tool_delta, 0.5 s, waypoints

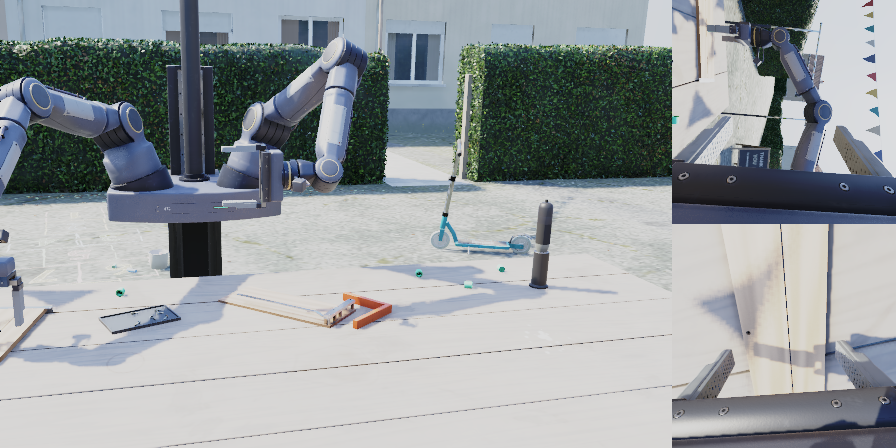R -663 485 1179, 0 100 1, 100 0 10, 110. L -233 237 1417, -97 0 -26, 0 -100 0, 110. Base. Camera 538, 0 23 97, 100 -2 0

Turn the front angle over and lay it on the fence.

R504501533500500501500 L500500500 B500500500
